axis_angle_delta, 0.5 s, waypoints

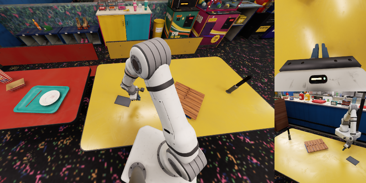R 373 318 99, 19 -35 -92, -96 -27 -10, 10. Base. Head 22 55. Camera -10 178 785, 53 22 -82, 38 -92 0

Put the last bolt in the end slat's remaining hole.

position: -6.0 12.9 -3.4; rotation: 0.90 0.37 -0.22 29.2
base: 0.0 0.0 0.0
head: -0.1 0.0
